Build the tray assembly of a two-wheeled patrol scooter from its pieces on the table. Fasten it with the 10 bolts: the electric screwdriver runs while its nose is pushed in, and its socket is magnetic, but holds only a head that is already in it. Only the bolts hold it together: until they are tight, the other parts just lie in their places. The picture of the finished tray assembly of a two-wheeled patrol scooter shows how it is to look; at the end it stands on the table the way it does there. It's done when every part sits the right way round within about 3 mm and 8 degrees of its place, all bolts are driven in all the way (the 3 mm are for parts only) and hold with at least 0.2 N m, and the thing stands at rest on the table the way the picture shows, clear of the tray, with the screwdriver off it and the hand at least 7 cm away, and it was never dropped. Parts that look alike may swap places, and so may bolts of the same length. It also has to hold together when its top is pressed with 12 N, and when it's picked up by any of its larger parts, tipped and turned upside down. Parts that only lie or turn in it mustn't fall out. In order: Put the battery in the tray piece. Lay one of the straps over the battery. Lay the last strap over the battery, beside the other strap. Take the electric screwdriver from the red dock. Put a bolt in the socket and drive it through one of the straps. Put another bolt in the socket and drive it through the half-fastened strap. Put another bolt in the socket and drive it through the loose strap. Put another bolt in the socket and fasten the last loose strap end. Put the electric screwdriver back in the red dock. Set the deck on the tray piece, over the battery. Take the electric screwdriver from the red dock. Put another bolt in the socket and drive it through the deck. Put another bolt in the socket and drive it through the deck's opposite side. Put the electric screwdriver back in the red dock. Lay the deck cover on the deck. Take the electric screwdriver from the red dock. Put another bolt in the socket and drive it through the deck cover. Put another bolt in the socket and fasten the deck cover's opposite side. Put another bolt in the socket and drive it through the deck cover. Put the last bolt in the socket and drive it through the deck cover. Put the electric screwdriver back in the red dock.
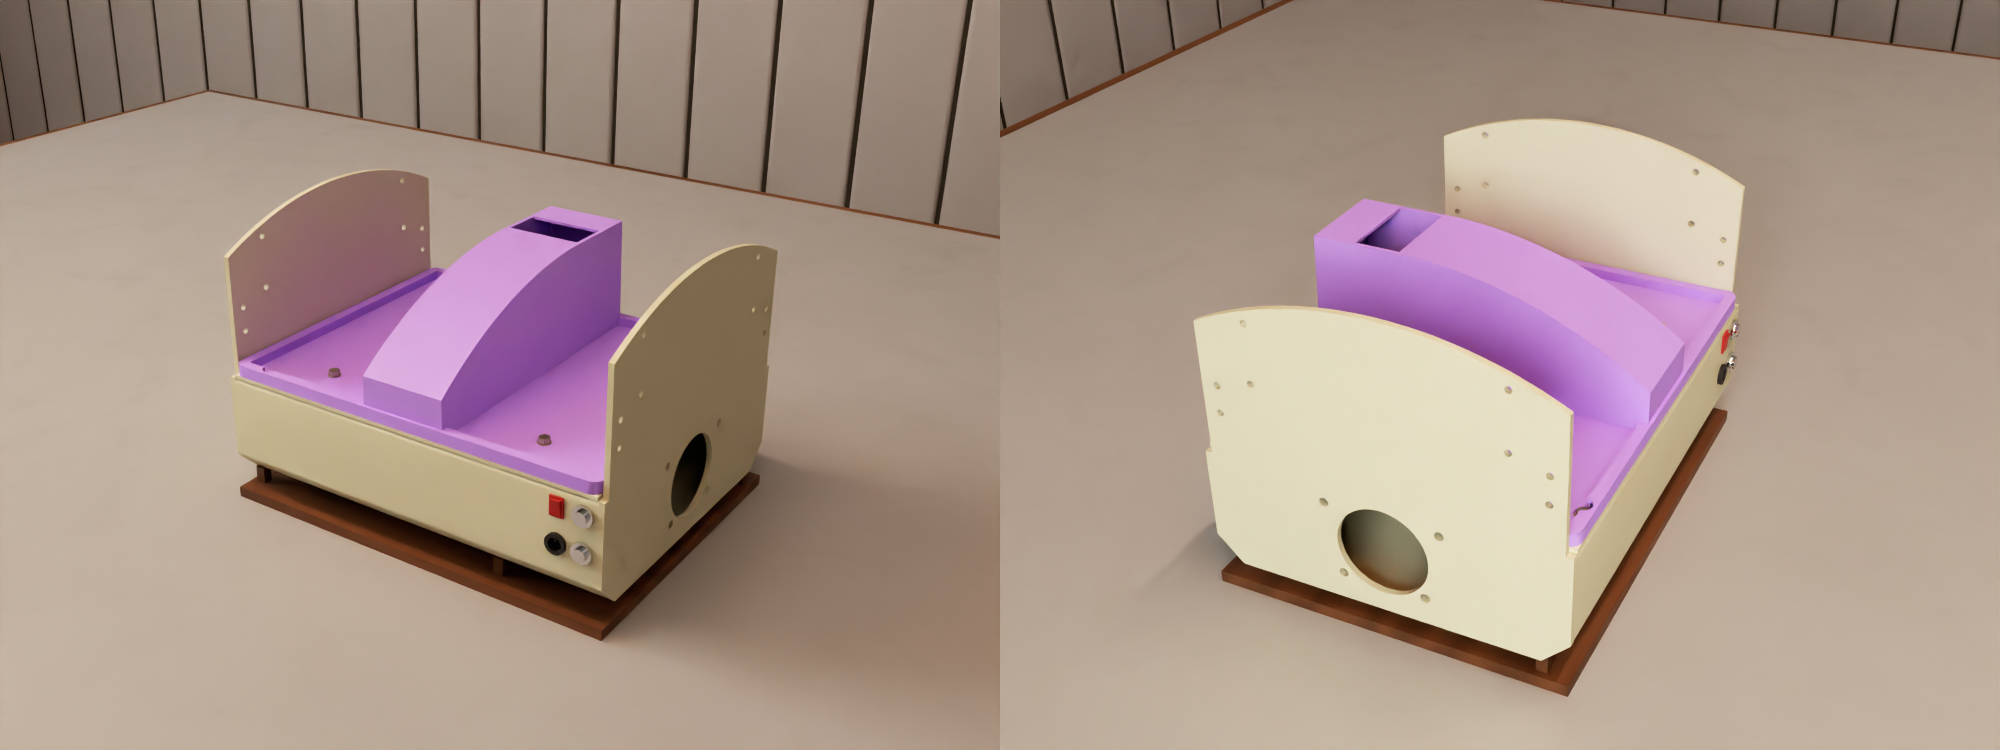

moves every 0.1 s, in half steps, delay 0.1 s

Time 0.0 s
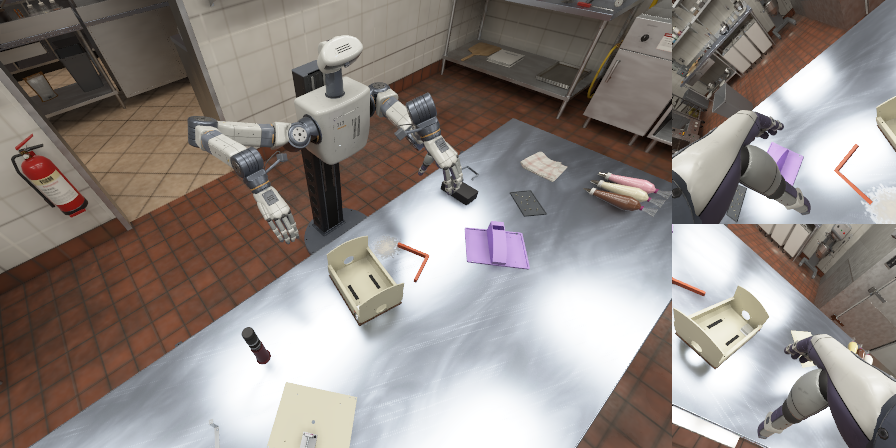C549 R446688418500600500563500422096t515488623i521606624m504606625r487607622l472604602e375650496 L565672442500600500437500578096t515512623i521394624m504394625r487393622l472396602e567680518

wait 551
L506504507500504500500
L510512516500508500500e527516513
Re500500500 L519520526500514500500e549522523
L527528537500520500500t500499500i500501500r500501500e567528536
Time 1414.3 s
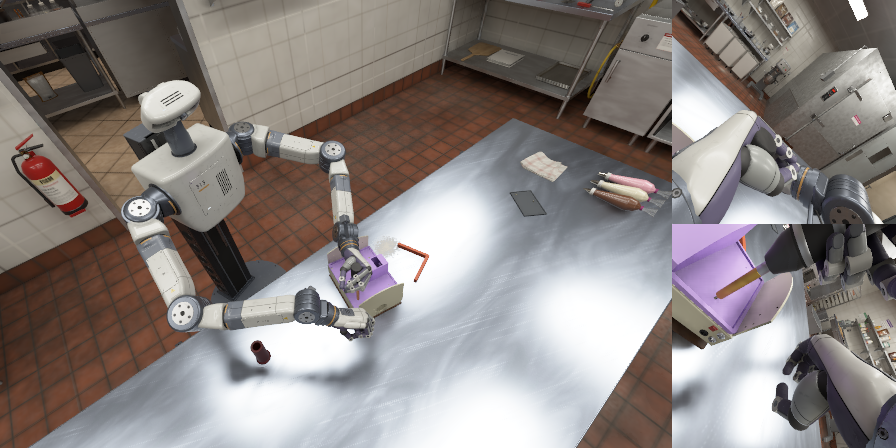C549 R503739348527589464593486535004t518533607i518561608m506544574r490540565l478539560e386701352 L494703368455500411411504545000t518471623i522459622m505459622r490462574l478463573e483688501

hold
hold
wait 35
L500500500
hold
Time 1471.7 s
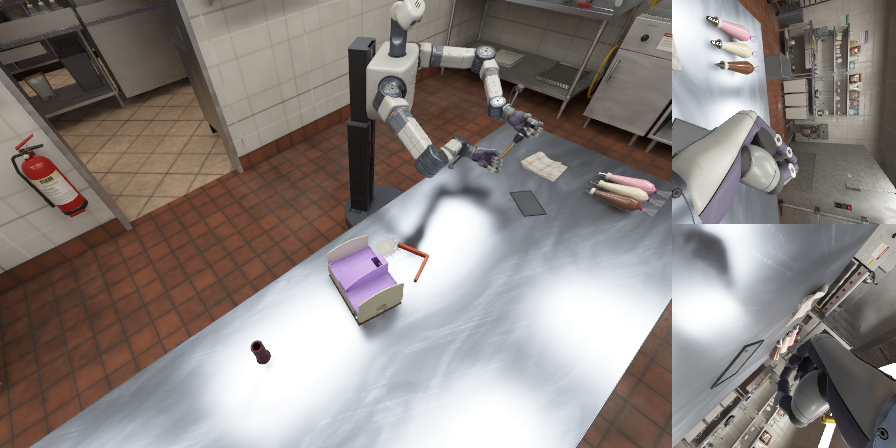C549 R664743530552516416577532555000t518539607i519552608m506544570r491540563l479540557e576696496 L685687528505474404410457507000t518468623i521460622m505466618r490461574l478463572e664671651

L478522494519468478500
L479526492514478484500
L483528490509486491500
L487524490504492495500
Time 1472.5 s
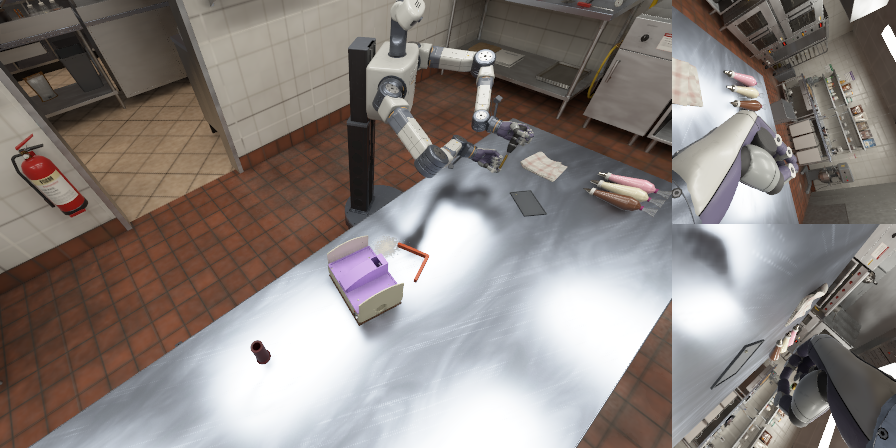C549 R664743530552516416577532555000t518539607i519552608m506544570r491540563l479540557e576696496 L680696525523484404405474481000t518468623i521460622m505466618r490461574l478463572e660673640

hold
hold
L500498500
hold
hold
hold
L500498500
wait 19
L500500500
hold
hold
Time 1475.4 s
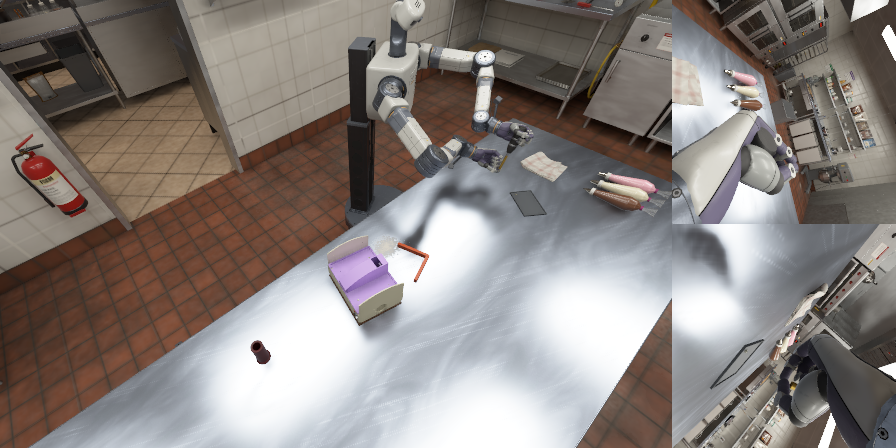C549 R664743530552516416577532555000t518539607i519552608m506544570r491540563l479540557e576696496 L680697525523484404405474482000t518468623i521460622m505466618r490461574l478463572e660673639

L498500499
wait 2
L500500500
hold
L500502500
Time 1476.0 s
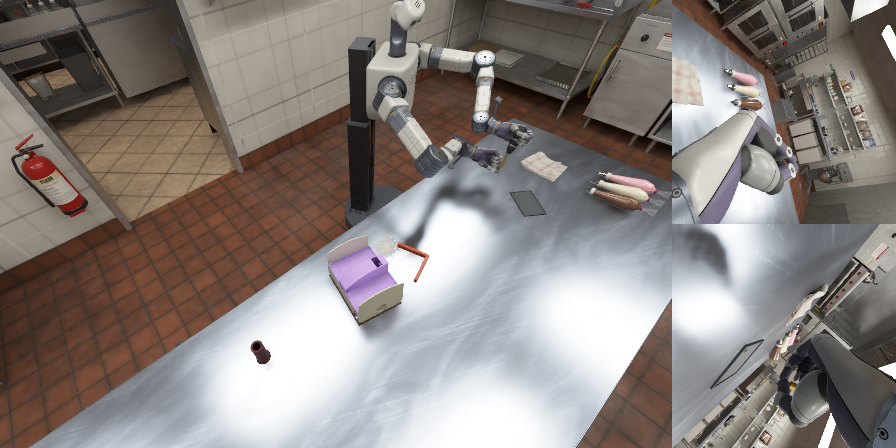C549 R664743530552516416577532555000t518539607i519552608m506544570r491540563l479540557e576696496 L680697525523484404405474481000t518468623i521460622m505466618r490461574l478463572e660674639

hold
L499500497
hold
hold
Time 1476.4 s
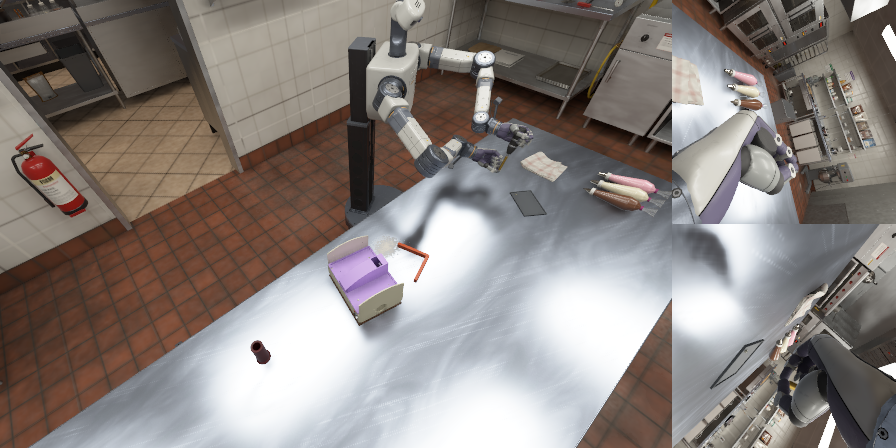C549 R664743530552516416577532555000t518539607i519552608m506544570r491540563l479540557e576696496 L680698525523484404405474482000t518468623i521460622m505466618r490461574l478463572e660674639

L499500502
L499502502
hold
L498502499
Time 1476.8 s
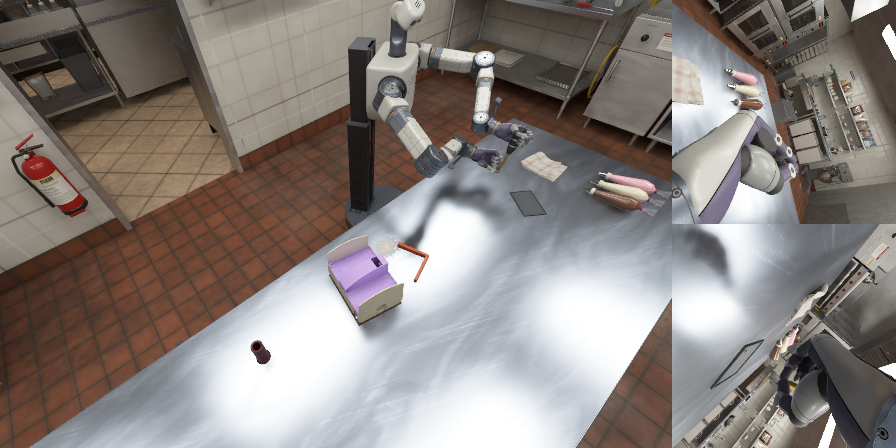C549 R664743530552516416577532555000t518539607i519552608m506544570r491540563l479540557e576696496 L680698525523484404405474482000t518468623i521460622m505466618r490461574l478463572e660674639

L498502499
hold
Ri501497498 L500498500
Li494515490
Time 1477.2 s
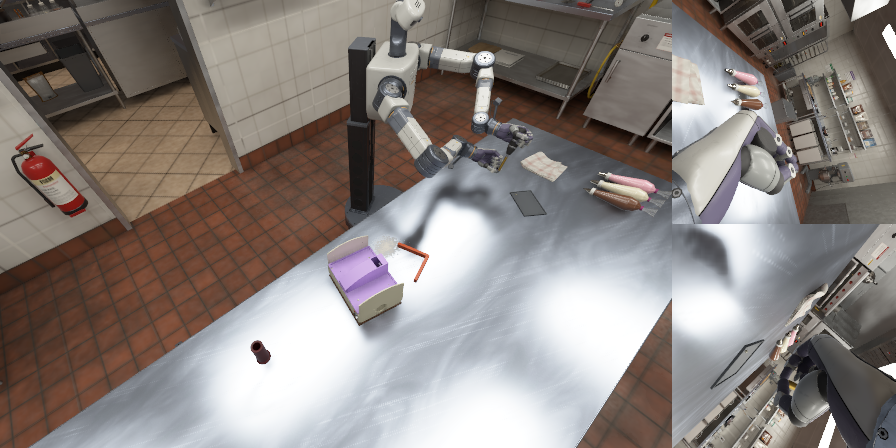C549 R664743530552516416577532555000t518539607i519552608m506544570r491540563l479540557e576696496 L680698525523484404405474482000t518468623i521460622m505466618r490461574l478463572e660674639

hold
hold
hold
hold
